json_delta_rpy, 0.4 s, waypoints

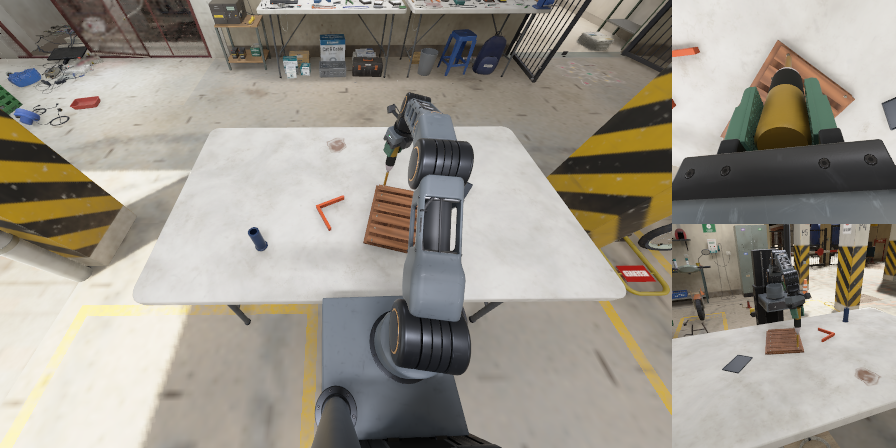R 704 -71 224, 22 11 -97, 47 -88 1, 37. Base. Camera 11 164 773, 55 -2 -83, -3 -100 0

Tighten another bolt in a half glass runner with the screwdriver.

{"arm": {"position": {"x": 3.8, "y": 2.3, "z": -1.6}, "rotation": {"roll": 0.0, "pitch": -0.1, "yaw": 0.0}, "grip": 0.30}}
